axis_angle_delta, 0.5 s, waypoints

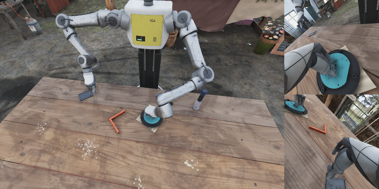R 435 -368 103, 0 1 -100, 94 34 0, 27, tips 15 21 122, 17 81 124, 7 47 80, -11 44 71. L 560 96 34, -6 3 -100, 43 90 0, 0, tips 18 -42 121, 20 -59 122, 7 -49 69, -11 -46 61. Base. Camera 1037 129 870, -62 -12 -78, -17 99 -2

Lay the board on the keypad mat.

right position: 0.0 0.1 0.0; gripper: 2.7; thumb: 0.0 -0.1 0.0; index: 0.0 0.0 0.0; middle: 0.0 0.0 -0.1; ring: 0.0 0.0 -0.1
left position: 0.0 0.0 -0.1; rotation: -0.99 0.13 -0.07 0.3; thumb: 0.0 -0.3 -0.1; index: 0.1 0.4 -0.2; middle: 0.0 0.0 -0.1; ring: 0.0 0.0 0.0
base: 0.0 0.0 0.0
